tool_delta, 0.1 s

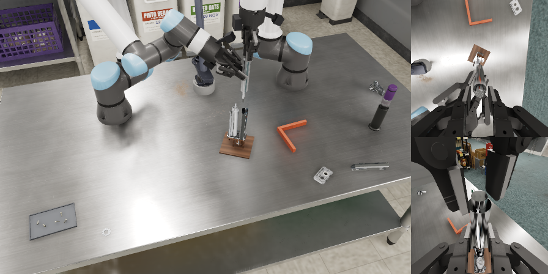R 114 691 965, 82 50 -28, -33 0 -94, 23. L 129 610 961, -1 100 0, 18 0 -98, 28. Camera 1043, 0 72 70, 100 1 0

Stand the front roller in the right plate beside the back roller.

R501500499500500500477 L500500500500500500472
